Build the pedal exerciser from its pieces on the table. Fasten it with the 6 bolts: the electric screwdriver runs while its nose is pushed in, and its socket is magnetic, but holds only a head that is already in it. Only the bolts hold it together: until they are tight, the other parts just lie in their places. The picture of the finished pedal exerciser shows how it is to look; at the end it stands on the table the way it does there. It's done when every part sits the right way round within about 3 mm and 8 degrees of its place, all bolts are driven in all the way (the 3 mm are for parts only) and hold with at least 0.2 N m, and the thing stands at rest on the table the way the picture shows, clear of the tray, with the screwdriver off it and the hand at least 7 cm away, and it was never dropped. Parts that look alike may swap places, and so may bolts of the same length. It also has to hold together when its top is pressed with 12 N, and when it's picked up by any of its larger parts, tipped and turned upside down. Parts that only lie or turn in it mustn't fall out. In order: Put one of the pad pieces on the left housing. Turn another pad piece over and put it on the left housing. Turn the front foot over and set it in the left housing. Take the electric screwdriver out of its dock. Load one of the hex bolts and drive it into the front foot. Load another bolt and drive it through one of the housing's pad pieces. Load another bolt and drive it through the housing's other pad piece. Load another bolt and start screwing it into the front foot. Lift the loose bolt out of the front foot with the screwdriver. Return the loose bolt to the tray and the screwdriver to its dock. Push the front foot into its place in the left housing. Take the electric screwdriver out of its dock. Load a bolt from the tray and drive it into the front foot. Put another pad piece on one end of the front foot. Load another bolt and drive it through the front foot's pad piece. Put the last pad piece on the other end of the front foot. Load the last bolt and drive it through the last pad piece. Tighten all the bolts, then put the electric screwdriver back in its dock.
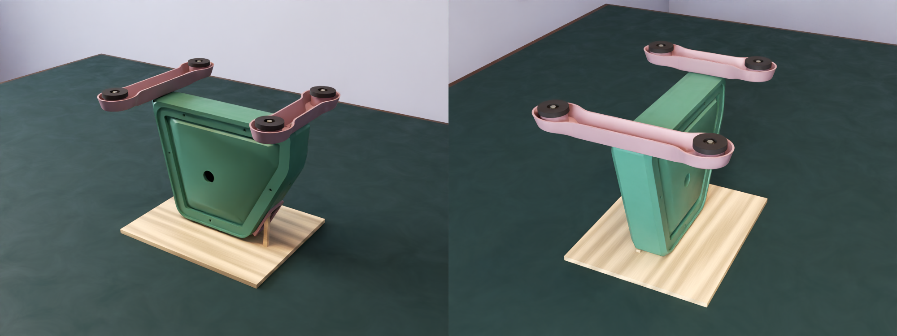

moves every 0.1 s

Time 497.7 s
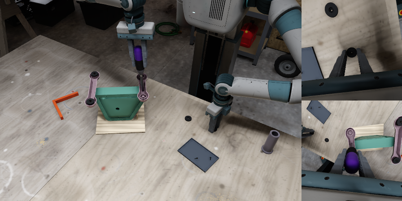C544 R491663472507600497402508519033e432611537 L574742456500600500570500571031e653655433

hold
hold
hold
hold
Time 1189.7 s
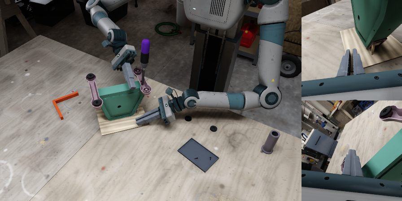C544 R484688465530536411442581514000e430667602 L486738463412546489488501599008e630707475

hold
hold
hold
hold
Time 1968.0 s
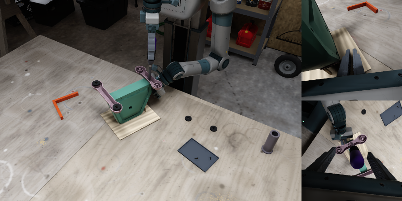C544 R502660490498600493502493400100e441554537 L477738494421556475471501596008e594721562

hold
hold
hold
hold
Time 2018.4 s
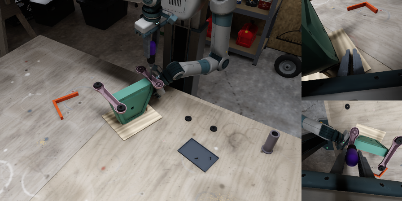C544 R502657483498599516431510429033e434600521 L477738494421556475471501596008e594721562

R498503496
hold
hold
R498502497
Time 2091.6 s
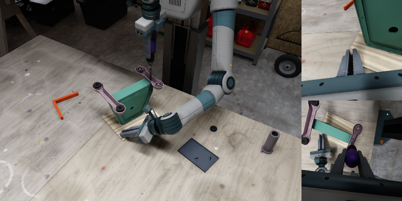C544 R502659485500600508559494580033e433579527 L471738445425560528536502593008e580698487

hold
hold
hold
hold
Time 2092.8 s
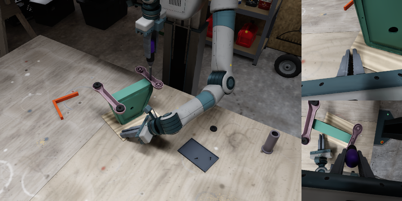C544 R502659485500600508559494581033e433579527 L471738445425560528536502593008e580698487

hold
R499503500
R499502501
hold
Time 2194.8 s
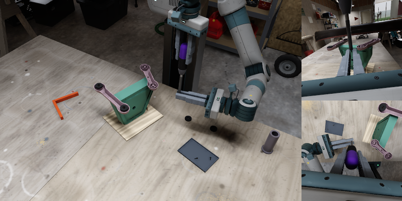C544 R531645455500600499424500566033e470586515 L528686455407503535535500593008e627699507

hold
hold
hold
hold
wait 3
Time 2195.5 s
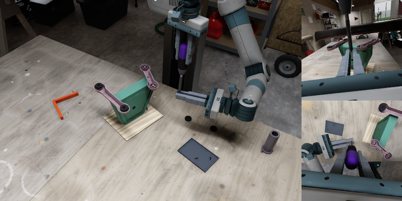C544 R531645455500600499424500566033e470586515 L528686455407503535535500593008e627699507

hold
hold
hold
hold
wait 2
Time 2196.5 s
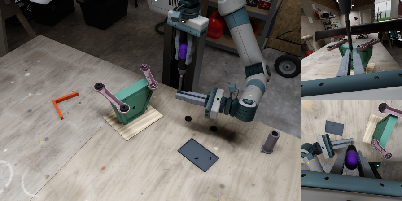C544 R531645455500600499424500566033e470586515 L528686455407503535535500593008e627699507

hold
hold
hold
hold
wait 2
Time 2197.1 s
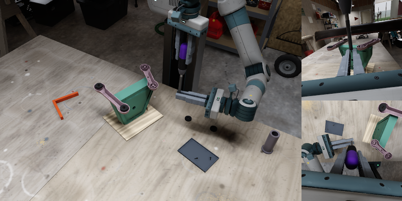C544 R531645455500600499424500566033e470586515 L528686455407503535535500593008e627699507

hold
hold
hold
hold
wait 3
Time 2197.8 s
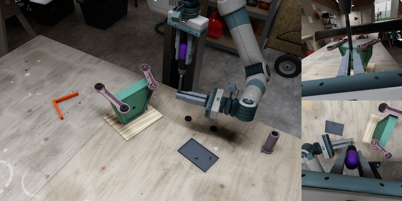C544 R531645455500600499424500566033e470586515 L528686455407503535535500593008e627699507

hold
hold
hold
hold
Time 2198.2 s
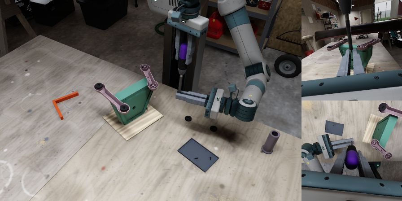C544 R531645455500600499424500566033e470586515 L528686455407503535535500593008e627699507

hold
hold
hold
hold
hold
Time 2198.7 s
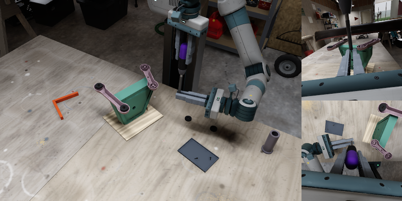C544 R531645455500600499424500566033e470586515 L528686455407503535535500593008e627699507

hold
hold
hold
hold
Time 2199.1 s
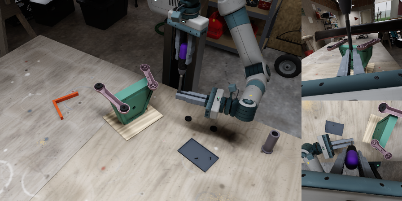C544 R531645455500600499424500566033e470586515 L528686455407503535535500593008e627699507

hold
hold
hold
L500499502500500500497
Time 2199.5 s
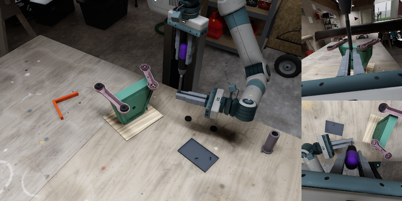C544 R531645455500600499424500566033e470586515 L528686455407503535535500593008e627699507

hold
hold
R499498502501500499500 L499498502500500500497
hold
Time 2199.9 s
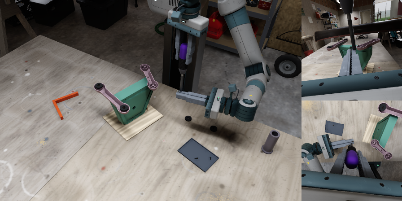C544 R531645455500600499424500566033e470586515 L528686455407503536536500593002e627699507

R499498502
L500498501500500500507
hold
L500499501
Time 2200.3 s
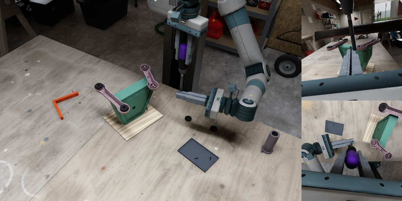C544 R531645455500600500424500566033e470586515 L528686455407503536536500593002e627699507

R500498502
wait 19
R500497502
R500496502
hold
hold
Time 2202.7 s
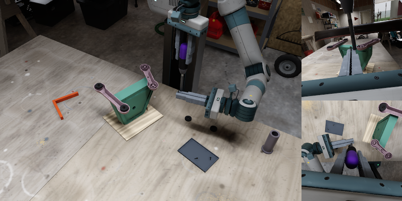C544 R531645455500600500425500566033e470586515 L528686455407503536536500593002e627699507

hold
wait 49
R500497502
R500495502
R499491502
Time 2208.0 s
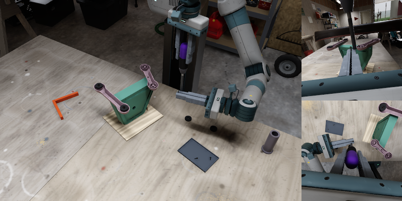C544 R531644455500600500425500566033e470586515 L528686455407503536536500593002e627699507

R499488502
R499485502
R499484503
R499484503
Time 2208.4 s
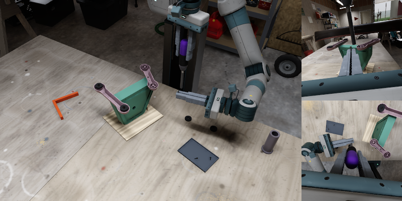C544 R531640455500600500424500566033e471584516 L528686455407503536536500593002e627699507

R499485503
R499487502
hold
hold
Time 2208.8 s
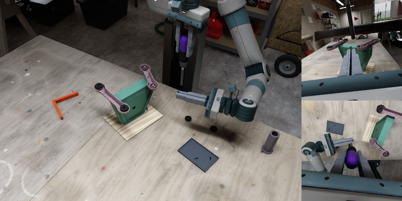C544 R531637455500600500424500566033e472582516 L528686455407503536536500593002e627699507

hold
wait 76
L501499501
L502499500
L505501498
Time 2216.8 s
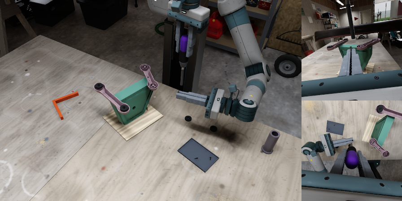C544 R531637455500600500425500566033e472582516 L528686455407503536536500593002e627699507

L509504497499500499500
L513509494498500496500
L516515490496500491500
L518523485493500483500e513480484
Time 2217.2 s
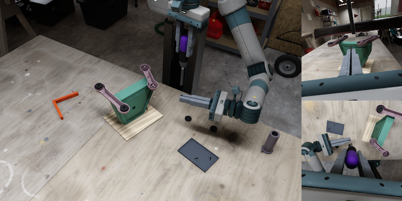C544 R531637455500600500425500566033e472582516 L532689453407507536536500593002e629698506

L519530482490500475500
L521538478487500467500
L523544474485500460500
L525547471483500456500
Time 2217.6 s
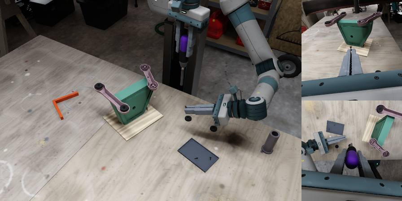C544 R531637455500600500425500566033e471581516 L539702445416544533536500593002e635688499

L526547470482500454500
L527545469481500454500e499464463
L528544468481500454500
L529543467481500454500
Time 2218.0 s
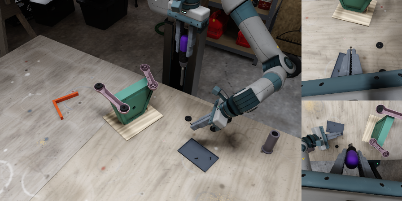C544 R531637455500600500425500566033e471581516 L547717436449583521537499593002e636676487

L529543466482499455500
L528540469483499459500
L525537474485499465500
L520532482488500473500
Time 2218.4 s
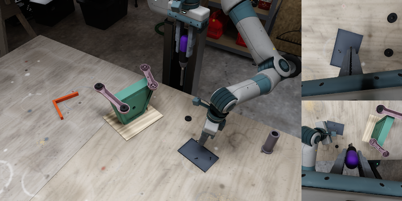C544 R531637455500600500424500566033e471581516 L555730426489599505536499593002e628672478

L514528488492500480500e477509493
L507521492495500488500
L502515496
L500509498
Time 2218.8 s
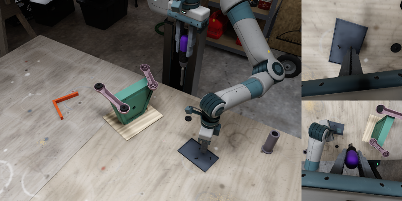C544 R531637455500600500424500566033e471581516 L558737423502600500536499593002e623674477

hold
hold
hold
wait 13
L500500500
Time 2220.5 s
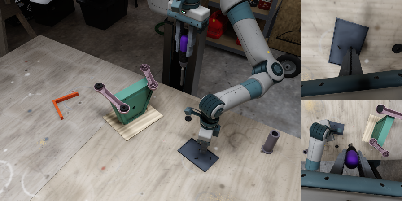C544 R531637455500600500425500566033e471581516 L558738423503600499536500593002e622675477

L500502500
L499504500
L499505501
L499506502
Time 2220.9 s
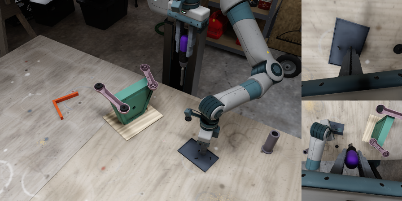C544 R531637455500600500425500566033e471581516 L558740422503600499536499593002e622675477

L499506502
L500506502
L500505501
L500498501
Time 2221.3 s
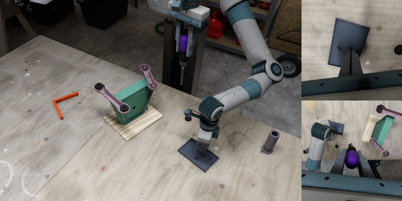C544 R531637456500600500424500566033e471581516 L558741423502600499536500593002e622676477

hold
hold
hold
hold
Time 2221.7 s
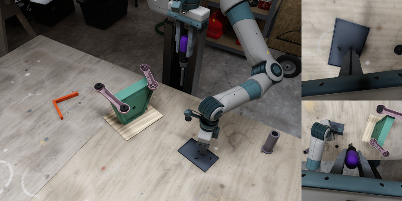C544 R531637455500600500425500566033e472581516 L558741422503600500536499593002e622676477

hold
hold
L499499501500500500514
L499499501500500500507
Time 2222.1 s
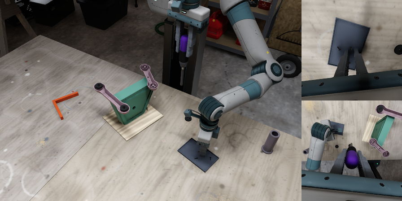C544 R531637455500600500425500566033e471581516 L558741422503600499536500593014e622676477

hold
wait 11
L500497501
L500494502
L500489502
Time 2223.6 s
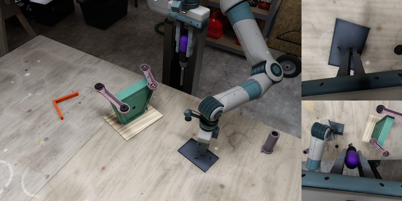C544 R531637455500600500425500566033e471581516 L557741422503600500536499593008e622675477

L500483502
L500479502
L500476502
L500475502
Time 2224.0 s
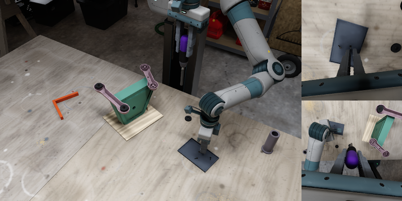C544 R531637455500600500425500566033e471581516 L557735423503600499536500593008e623674476

L500478501
L500483501
hold
L500495502
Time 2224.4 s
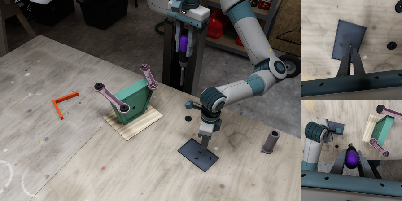C544 R531637455500600500425500566033e471581516 L557730423503600499536500593008e623671475

hold
hold
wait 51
B500504500
B500511500
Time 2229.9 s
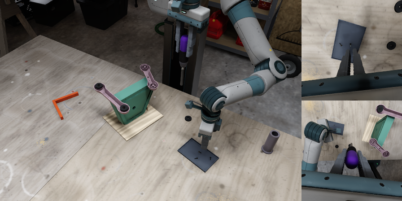C544 R531637455500600500424500566033e472581516 L558729423503600499536499593008e623671474

B500519500
B499527500
B499534501
B499540501
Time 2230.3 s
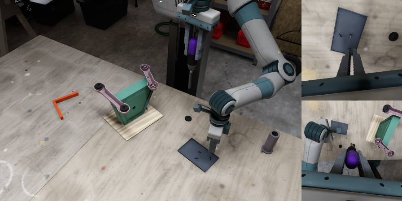C544 R540637450500600500424500566033e481581511 L567729417503600500536499593008e632671469

B499546501
B499551500
B499556500
B499559501
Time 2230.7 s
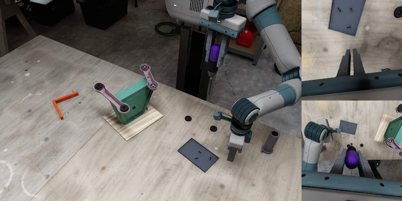C544 R555637441500600500424500565033e498581500 L582729409503600499536499593008e650671459

B499563501
B499565501
B498566501
B498565501
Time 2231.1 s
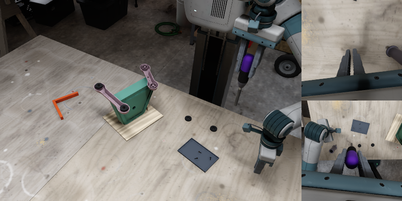C544 R578637428500600500424500565033e521581487 L604730395503600500535499594008e673671446

B498564500
B499563500
B499560501
B499557501
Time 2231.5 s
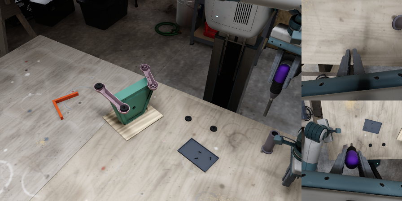C544 R603637413500600500424500565033e543581474 L630729381503600500535499594008e695671433

B499552501
B499547500
B499541501
B499535500
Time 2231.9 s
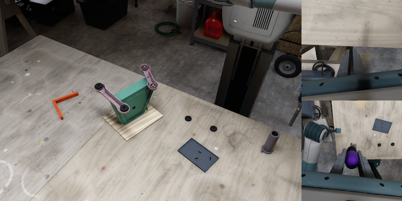C544 R619637404500600500424500565033e560581464 L646730372503600500535499594008e712671423

B500527500
B500520500
B500512501
hold
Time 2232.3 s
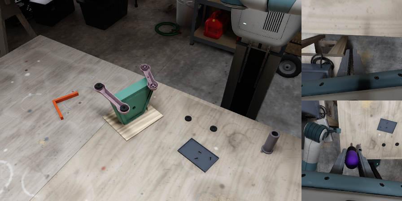C544 R628637399500600500424500565033e568581459 L655730366503600500535499594008e720671419

hold
hold
hold
hold
